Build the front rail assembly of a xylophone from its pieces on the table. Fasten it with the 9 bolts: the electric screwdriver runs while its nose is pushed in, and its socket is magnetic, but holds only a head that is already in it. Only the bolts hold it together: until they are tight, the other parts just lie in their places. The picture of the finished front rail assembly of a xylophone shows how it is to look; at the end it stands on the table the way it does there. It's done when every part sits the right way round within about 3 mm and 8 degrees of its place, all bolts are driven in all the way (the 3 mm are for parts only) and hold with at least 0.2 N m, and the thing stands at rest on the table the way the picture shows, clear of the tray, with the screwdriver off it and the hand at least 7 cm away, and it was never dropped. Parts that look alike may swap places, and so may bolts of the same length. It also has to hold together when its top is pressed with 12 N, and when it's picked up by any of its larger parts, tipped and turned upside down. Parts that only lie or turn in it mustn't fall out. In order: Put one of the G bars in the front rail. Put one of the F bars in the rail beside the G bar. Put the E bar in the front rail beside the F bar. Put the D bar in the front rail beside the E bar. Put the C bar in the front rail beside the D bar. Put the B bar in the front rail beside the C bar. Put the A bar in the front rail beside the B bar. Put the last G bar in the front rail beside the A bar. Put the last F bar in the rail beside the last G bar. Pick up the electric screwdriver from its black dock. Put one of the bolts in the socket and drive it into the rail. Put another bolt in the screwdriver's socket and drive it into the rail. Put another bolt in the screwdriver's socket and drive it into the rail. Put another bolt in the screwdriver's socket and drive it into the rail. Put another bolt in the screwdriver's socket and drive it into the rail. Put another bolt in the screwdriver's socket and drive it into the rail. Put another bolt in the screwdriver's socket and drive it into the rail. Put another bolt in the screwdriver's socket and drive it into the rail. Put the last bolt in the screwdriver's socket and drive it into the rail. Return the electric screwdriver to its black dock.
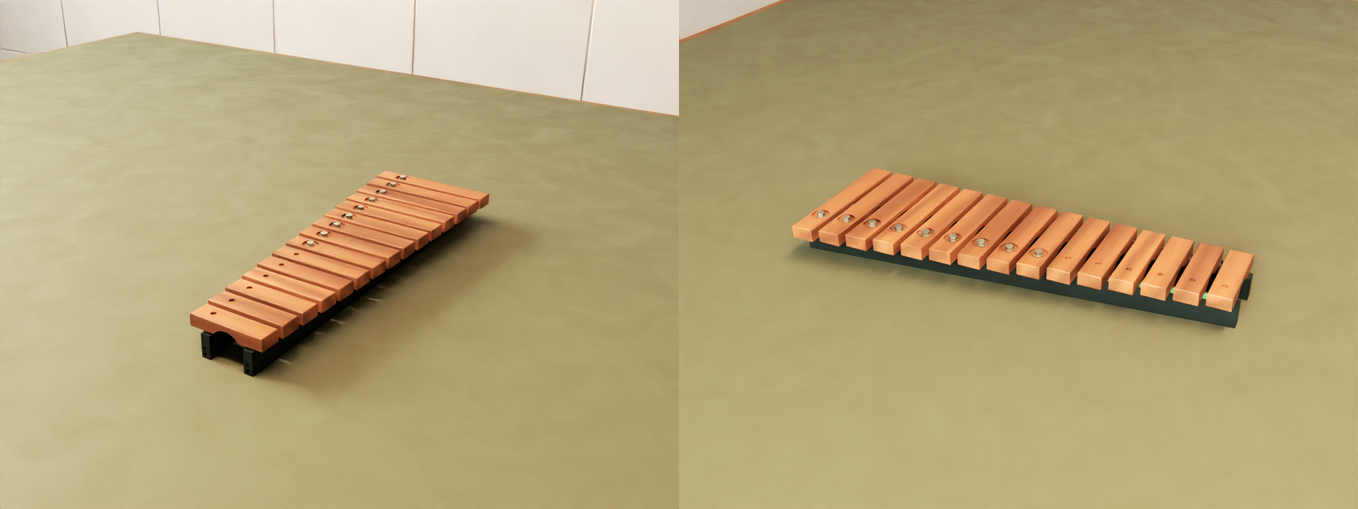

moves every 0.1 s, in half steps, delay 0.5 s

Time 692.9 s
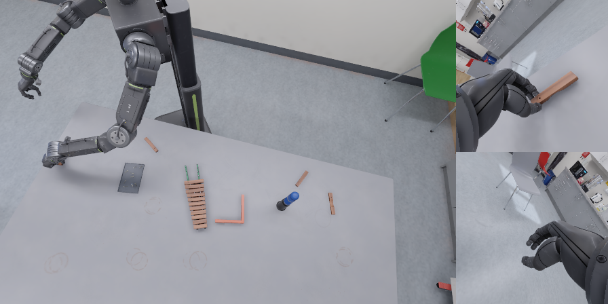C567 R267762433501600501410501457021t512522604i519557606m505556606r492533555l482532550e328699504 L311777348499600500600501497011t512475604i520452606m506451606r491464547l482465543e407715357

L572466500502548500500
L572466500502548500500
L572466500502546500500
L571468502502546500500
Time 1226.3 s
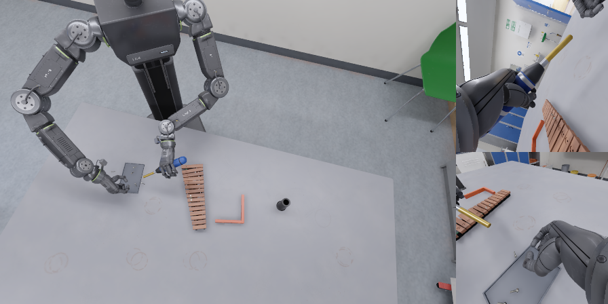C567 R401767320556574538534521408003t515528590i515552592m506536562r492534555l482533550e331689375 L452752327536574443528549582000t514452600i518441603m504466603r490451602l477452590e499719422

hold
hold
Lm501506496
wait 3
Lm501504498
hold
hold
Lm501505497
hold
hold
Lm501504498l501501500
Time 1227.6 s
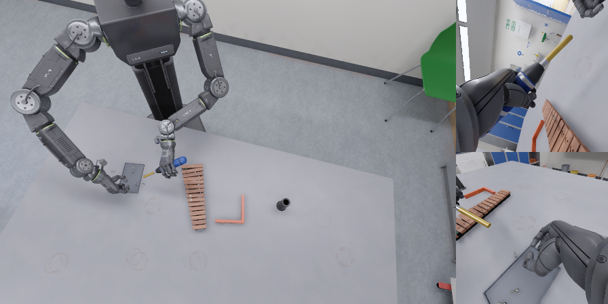C567 R401767320556574538534521408003t515528590i515552592m506536562r492534555l482533550e331689375 L452752327536574443528549582000t514452600i518441603m504466603r490451602l477452590e499719422

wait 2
Lm501505498
hold
Lm501505497
Lm501506496
Ll499500500
Lm501505497
Lm501504498
Ll500499500
hold
Lm501505498
Ll501501500
hold
Lm501506496
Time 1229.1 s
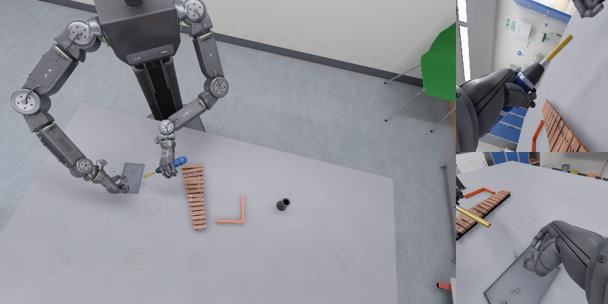C567 R401767320556574538534521408003t515528590i515552592m506536562r492534555l482533550e331689375 L452752327536574443528549582000t514452600i518441603m504467602r490451602l476453590e499719422

hold
hold
Lm501505497
Lm501504498
hold
hold
Lm501505497
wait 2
Lm501504498
hold
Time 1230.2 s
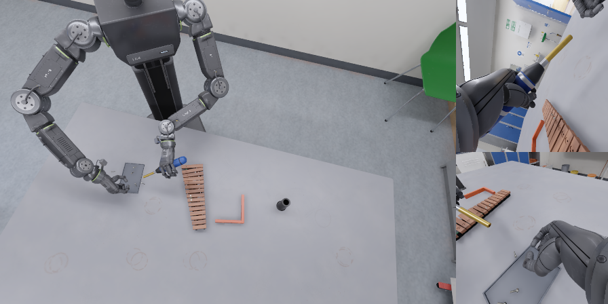C567 R401767320556574538534521408003t515528590i515552592m506536562r492534555l482533550e331689375 L452752327536574443528549582000t514452600i518441603m504466602r490451602l477453590e499719422

hold
Lm501505498l499500500
hold
Lm501505497
Ll500499500
hold
hold
Ll501501500
Lm501504498
hold
hold
Lm501505497
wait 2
Lm501504498
hold
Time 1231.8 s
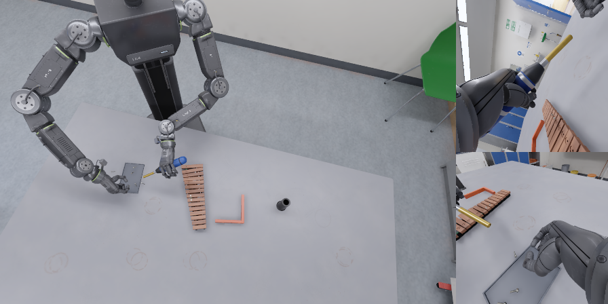C567 R401767320556574538534521408003t515528590i515552592m506536562r492534555l482533550e331689375 L452752327536574443528549582000t514452600i518441603m504467602r490451602l477453590e499719422

hold
hold
Lm501505498
hold
hold
hold
Lm501506496
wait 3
Lm501504498
hold
hold
Lm501505497
hold
R499494502500502502500 L500496502500502500500
R492478500499508504500 L497492497498508499500m501504498
R483456496501514510500 L494488491497516495500
R469430491500524515500 L491484488494522493500
R458414490501530520500 L488482485494526491500m501505498
R451408488502536522500 L487480483493528489500
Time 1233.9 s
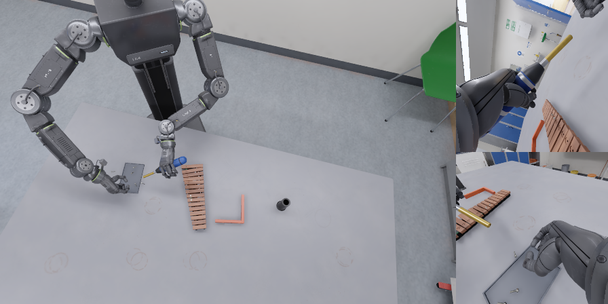C567 R401767320556574538534521408003t515528590i515552592m506536562r492534555l482533550e331689375 L452752327536574443528549582000t514452600i518441603m504467602r490451602l477453590e499719422

R450410484504538524500 L489478480493530489500
R450418482502538524500 L489480480493530489500m501506496
R450428482502540524500 L490480478493530489500
R450440484502540524500 L489480480493530489500e513470478
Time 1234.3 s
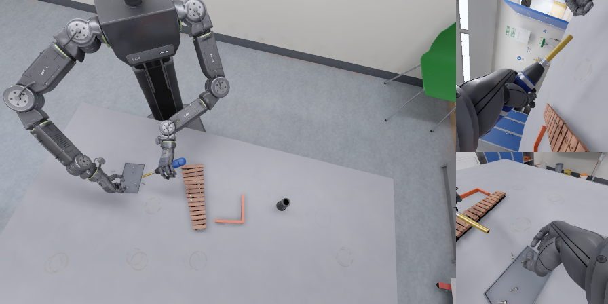C567 R398762319555576534526523406004t515528590i515552592m506536562r492534555l482533550e328682374 L451751325533572439536550579000t514452600i518441603m504466602r490451602l477453590e500718421

R450450484503540526500 L489478480494530491500m501505498
R450464482503538526500 L490480484496528491500
R450478482503538526500 L491482488496522493500
R450494482501538527500 L495488495499514496500m501506496
